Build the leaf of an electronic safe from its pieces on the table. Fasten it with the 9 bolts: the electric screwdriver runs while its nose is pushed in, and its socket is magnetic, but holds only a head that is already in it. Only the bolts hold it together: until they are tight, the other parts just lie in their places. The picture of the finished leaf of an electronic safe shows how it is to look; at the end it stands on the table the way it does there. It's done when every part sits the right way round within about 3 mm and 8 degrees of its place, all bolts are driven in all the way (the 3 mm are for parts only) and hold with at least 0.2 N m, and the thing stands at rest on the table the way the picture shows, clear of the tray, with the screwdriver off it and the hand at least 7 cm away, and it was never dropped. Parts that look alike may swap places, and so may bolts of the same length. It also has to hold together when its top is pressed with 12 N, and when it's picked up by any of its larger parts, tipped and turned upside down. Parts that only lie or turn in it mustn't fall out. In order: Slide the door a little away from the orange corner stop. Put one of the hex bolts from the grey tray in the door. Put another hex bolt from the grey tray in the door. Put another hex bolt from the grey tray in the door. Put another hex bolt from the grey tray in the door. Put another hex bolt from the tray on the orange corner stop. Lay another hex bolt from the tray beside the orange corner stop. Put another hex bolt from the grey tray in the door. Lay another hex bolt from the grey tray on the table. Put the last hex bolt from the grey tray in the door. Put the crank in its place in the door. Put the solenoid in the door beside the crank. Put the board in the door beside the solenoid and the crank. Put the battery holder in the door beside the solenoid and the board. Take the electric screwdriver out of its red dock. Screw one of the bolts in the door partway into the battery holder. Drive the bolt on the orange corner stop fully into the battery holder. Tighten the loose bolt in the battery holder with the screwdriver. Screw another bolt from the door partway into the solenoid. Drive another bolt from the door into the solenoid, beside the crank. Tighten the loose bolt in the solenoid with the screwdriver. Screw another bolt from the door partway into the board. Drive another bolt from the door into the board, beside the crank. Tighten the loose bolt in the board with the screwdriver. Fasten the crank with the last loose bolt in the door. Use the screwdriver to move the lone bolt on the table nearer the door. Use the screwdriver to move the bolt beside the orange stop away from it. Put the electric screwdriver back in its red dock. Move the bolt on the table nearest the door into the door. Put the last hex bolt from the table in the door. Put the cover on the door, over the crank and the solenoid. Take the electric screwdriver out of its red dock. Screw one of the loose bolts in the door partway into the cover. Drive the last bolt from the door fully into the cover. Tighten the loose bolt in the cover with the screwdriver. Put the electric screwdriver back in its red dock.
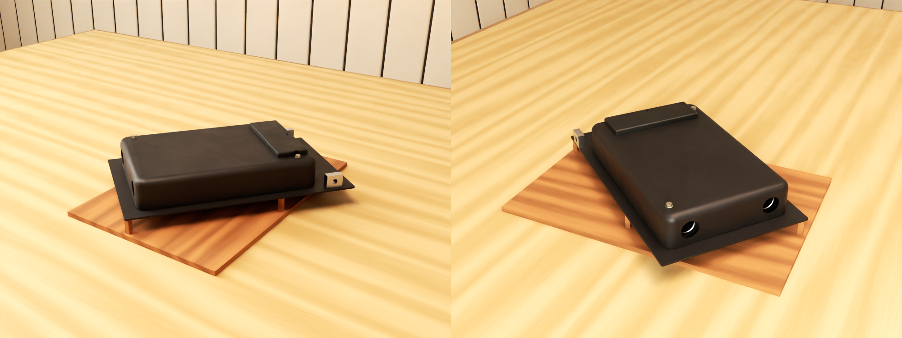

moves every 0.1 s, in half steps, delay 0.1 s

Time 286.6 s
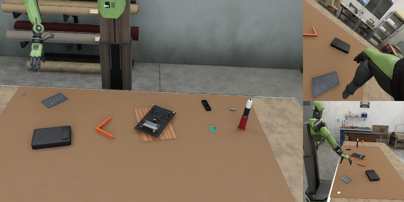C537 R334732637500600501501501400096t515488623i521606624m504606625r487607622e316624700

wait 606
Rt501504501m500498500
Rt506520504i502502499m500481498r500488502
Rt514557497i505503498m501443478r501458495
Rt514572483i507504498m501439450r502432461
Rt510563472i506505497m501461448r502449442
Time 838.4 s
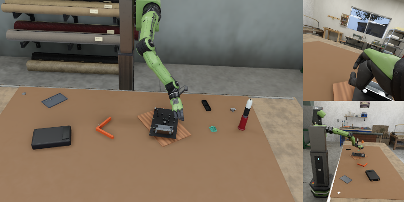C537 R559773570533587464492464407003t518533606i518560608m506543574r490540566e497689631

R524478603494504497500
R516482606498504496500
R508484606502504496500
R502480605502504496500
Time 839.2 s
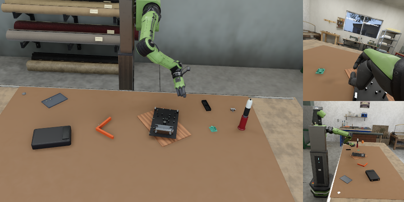C537 R563762614535585460485463408003t518533606i518560608m506543574r490540566e497689631

R472460583502502496500
R472462571502504496500
R476472548
R487488523
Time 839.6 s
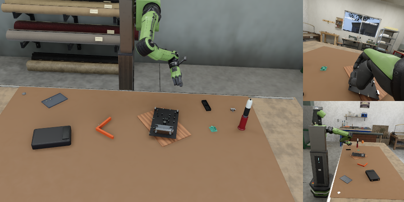C537 R558754630537584461482465408003t518533606i518560608m506543574r490540566e497689631

R498498504500500500500
hold
hold
R500500502
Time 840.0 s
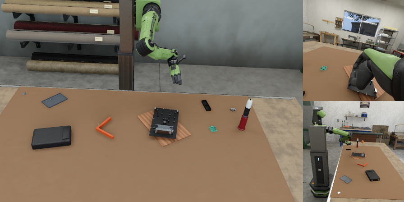C537 R557753631537584461482465408003t518533606i518560608m506543574r490540566e497689631

hold
B496500500
B491500500
R498500500 B486500500
B481500500
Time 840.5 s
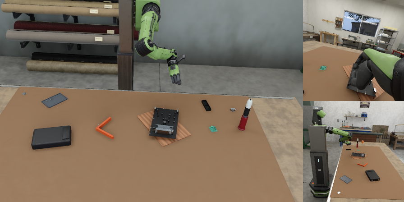C537 R555753632536585461482465408003t518533606i518560608m506543574r490540566e495689631

B475500500
B470500500
B465500500
B461500500
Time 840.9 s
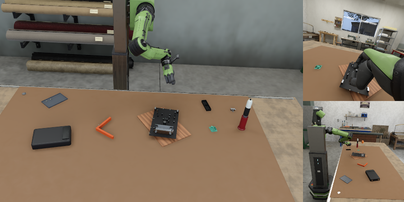C537 R544753631536585461482465408003t518533606i518560608m506543574r490540566e486689631

B456500501
B452500501
B447500501
B444500500
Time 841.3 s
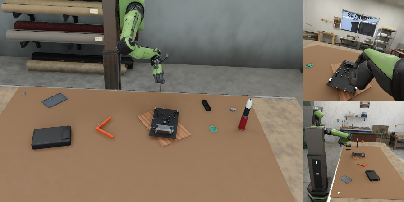C537 R526753631537585461482465408003t518533606i518560608m506543574r490540566e468689631

B440500500
B436500501
B433500501
B431500501
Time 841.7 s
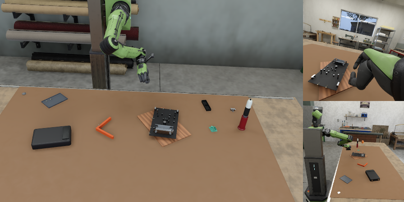C537 R501753631537585461482465408003t518533606i518560608m506543574r490540566e444689631

B429500501
B426500501
B424500501
B424500500
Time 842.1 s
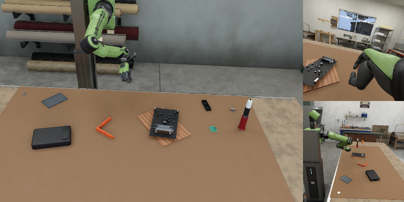C537 R471753631537585461482465408003t518533606i518560608m506543574r490540566e415689630

B423500500
B421500501
B421500501
B421500501
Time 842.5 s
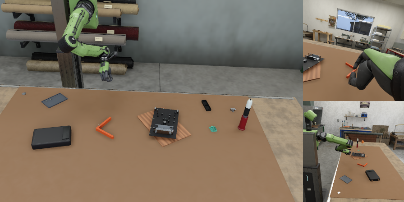C537 R439753631537585461483465408003t518533606i518560608m506543574r490540566e383689630

B421500501
B422500501
B424500501
B426500500
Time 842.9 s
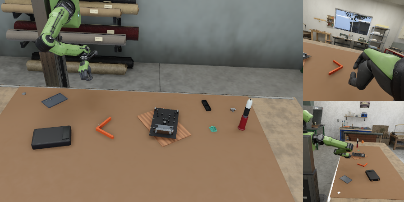C537 R407753630537584461483465408003t518533606i518560608m506543574r490540566e351689629

B427500501
B429500501
B431500501
B434500500
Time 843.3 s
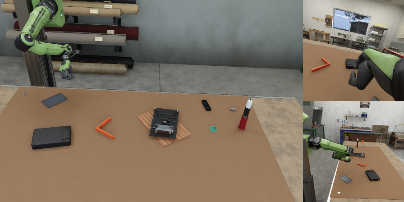C537 R377753630537584461483465408003t518533606i518560608m506543574r490540566e321689629

B438500500
B442500501
B445500501
B449500501
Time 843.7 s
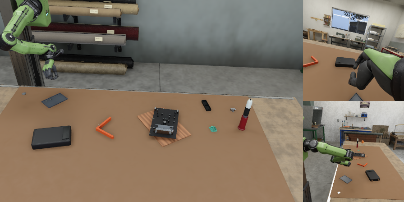C537 R349753630537584462483465408003t518533606i518560608m506543574r490540566e289689628

B453500500
B458500500
B462500500
B467500500
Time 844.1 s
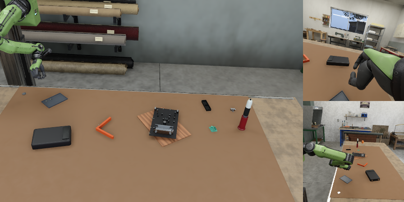C537 R331753629537584462483465408003t518533606i518560608m506543574r490540566e271689628

B472500500
B478500500
B483500500
B488500500
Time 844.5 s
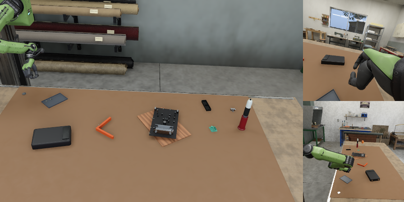C537 R321753629537584462483465408003t518533606i518560608m506543574r490540566e262689628

B493500500
hold
hold
hold
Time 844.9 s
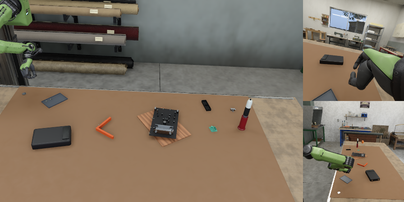C537 R320753629537584462483465408003t518533606i518560608m506543574r490540566e260689628

hold
hold
hold
hold
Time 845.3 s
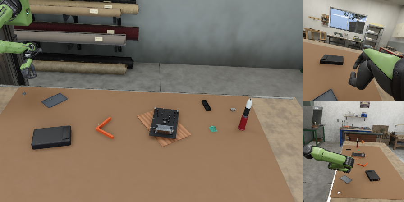C537 R320753629537585462483465408003t518533606i518560608m506543574r490540566e260689628

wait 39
R500506500
R500520500e500520500
R500536500e500538500
R500546502e500548500
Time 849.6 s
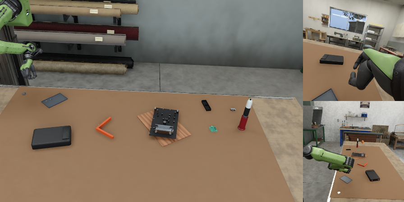C537 R320756629537584461483465408003t518533606i518560608m506543574r490540566e260692628

R500548502e500550500
R500542502e500544500
R502526502
hold
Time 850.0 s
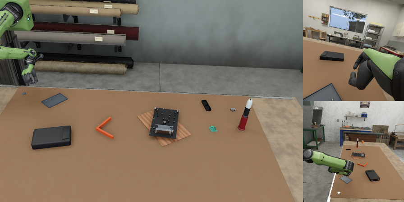C537 R320765629537584461483465408003t518533606i518560608m506543574r490540566e260701628

R500500500
hold
hold
hold
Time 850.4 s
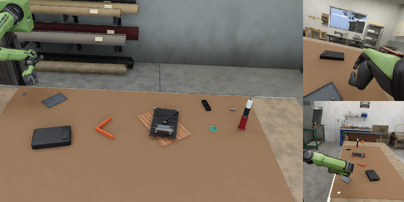C537 R320765629537584461483465408003t518533606i518560608m506543574r490540566e260701628

hold
R502512498504500501500
R507536493512500504500
R511562491520500505500
R515582496526498503500
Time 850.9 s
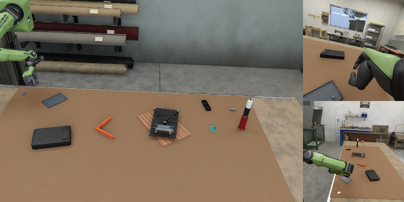C537 R321769629536586464483468407003t518533606i518560608m506543574r490540566e258704628

R520584505528494504500
R521572511524492501500
R520556515520494501500
R516544514514494500500
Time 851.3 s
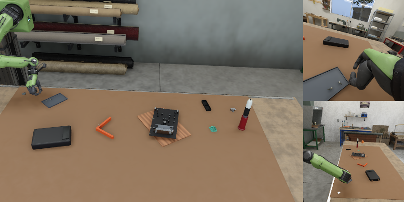C537 R324785629535592481487484402003t518533606i518560608m506543574r490540566e249719635

R513530510510496499500
R505514505
hold
hold
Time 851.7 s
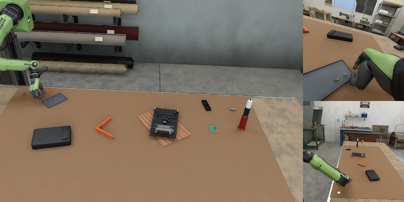C537 R327792632535593488489492401003t518533606i518560608m506543574r490540566e247726639

hold
hold
R500500500
R500502500
R500504500
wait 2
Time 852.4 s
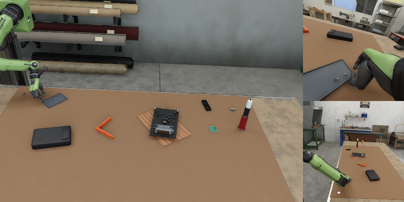C537 R327792631535593489489492401003t518533606i518560608m506543574r490540566e247726639

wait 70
E509503
E533512
E564524
E588534
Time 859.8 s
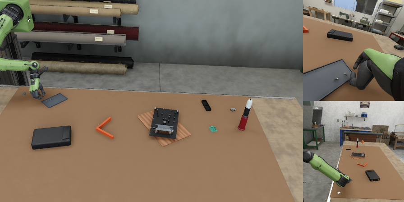C537 R327792631535593489489492401003t518533606i518560608m506543574r490540566e247726639

E593536
E574528
hold
hold
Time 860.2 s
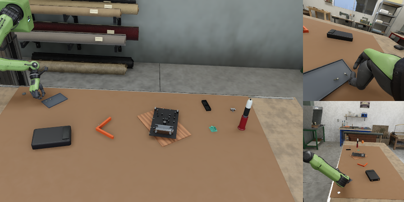C537 R327792632535593489489492401003t518533606i518560608m506543574r490540566e247726639

hold
hold
hold
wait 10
R504498501498500503500
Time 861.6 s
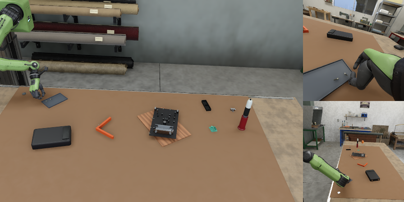C537 R327792631535593489489492401003t518533606i518560608m506543574r490540566e247726639

R512496501494500513500
R519492500493500522500
R523494505494500527500
R524494511499498531500
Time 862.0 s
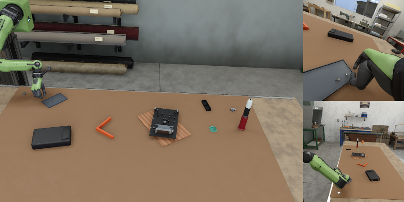C537 R329792632525596486490488401003t518533606i518560608m506543574r490540566e249732642

R526494519502496530500
R525494524506496528500
R523494527508496524500
R516494523507496519500
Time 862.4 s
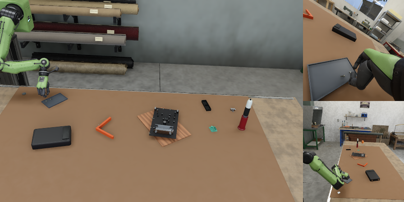C537 R334791637503599490496490401003t518533606i518560608m506543574r490540566e260745652

R508496513
hold
R500500500500500500500
hold
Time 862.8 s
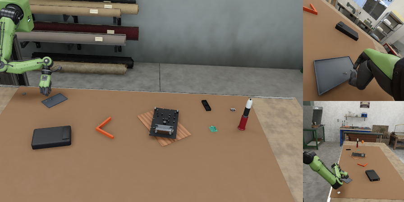C537 R335790638499600492497492400003t518533606i518560608m506543574r490540566e262747653

hold
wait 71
R504508501503502499500
R508518498503506499500
R511526498506508499500
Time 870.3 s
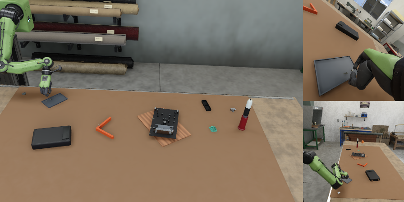C537 R335791638500600493496493400003t518533606i518560608m506543574r490540566e263747654

R513528499506506499500
R510526499506504499500
R506522499503504499500
R503518499503502499500
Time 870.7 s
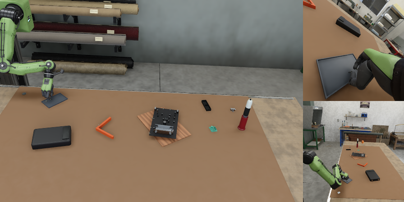C537 R338797638500600496492496400003t518533606i518560608m506543574r490540566e265750657

R502514501
R500510500501498498500
R500508500501496498500
R500504500500496500500
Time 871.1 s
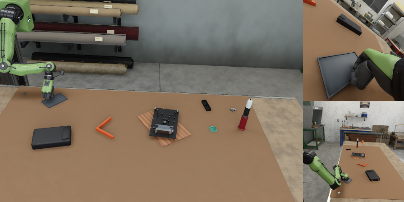C537 R338800638501600498493498400003t518533606i518560608m506543574r490540566e265751658

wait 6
R500502500
hold
hold
hold
R500502500
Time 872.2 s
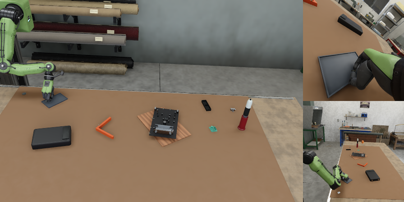C537 R338800638500600498493498400003t518534606i518560608m506543574r490540566e265751658

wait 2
Rt500502500i501495500
R498500499
Rt500502501i501495500
Rt500502501i500495500
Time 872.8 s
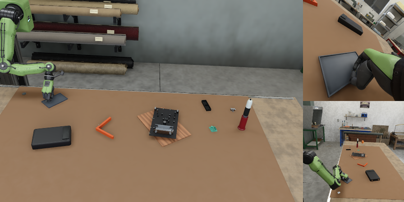C537 R338800638500600498493498400000t518536606i519556608m506543574r490540566e265751658

Rt500503500i500496500
Rt500503500i500497500
Rt500504500
Rt500499500
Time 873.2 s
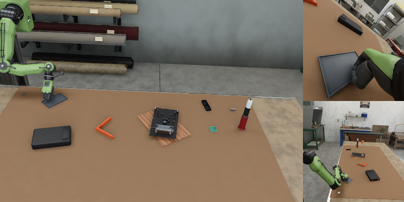C537 R338800638500600498493498400000t518539607i519552608m506543574r490540566e265751658

Rt500501498i501497498m500500499r500500499
Rt500504497i501495497m500500497r500500497
Ri501495497
Rt501506498i501494497m500500497r500500497
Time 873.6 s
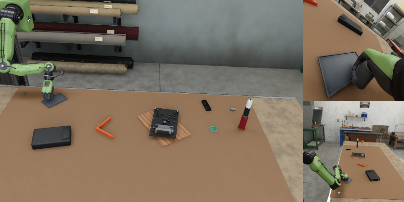C537 R338800638500600498493498400000t517539606i519551608m506544572r490540564e265751658

Rt501505498i501495497m500500497r500500497
Rm500500497
Rt501504498i501496497m500500497r500500497
R500496500m500500497r500501498
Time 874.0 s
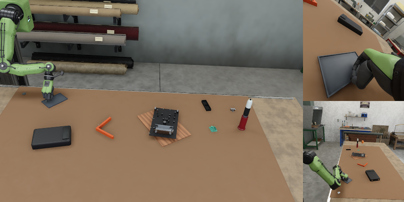C537 R338800638500600498493498400000t518539606i519551608m507544569r490540561e265751658

R500490500
R500486500497500501500
R502482501i500495497m500501499r500501499
R502478501497500501500t500505497i500494496
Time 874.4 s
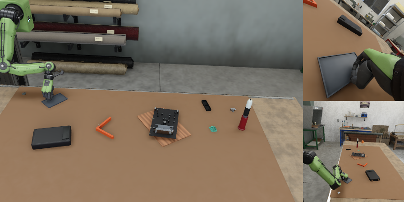C537 R338799638500600497493497400000t518539606i520551608m507544566r490541559e265750657

R502472501497500501500t501506497m500501498r500501498
R500466500494500501500
R498466499494500501500m500500498
R498478499r500501499
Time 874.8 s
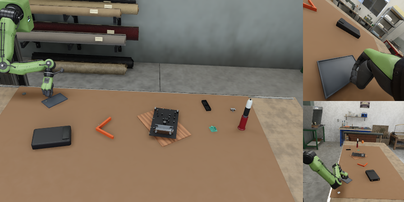C537 R338792638500600494494494400000t518539606i519551608m507545564r490543557e266748655

hold
hold
hold
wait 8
R504498491498504499500
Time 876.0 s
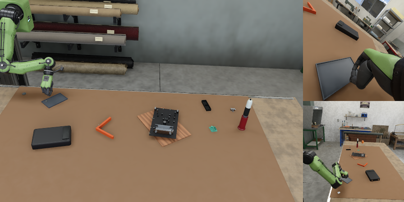C537 R338791638499600493493493400000t518539606i519551608m507545563r490544556e266748655

R511494469495514497500
R518490447492524494500
R521488428490532493500
R518484418488536492500
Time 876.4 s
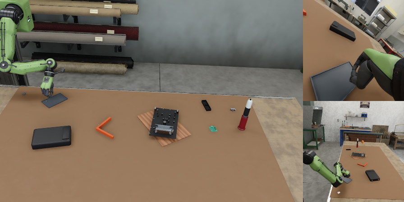C537 R340789630501599490482490402000t518539606i519551608m507545563r490544556e269747654

R513478420487538491500
R507476421488538489500
R504476421488538489500
R503476423489536491500
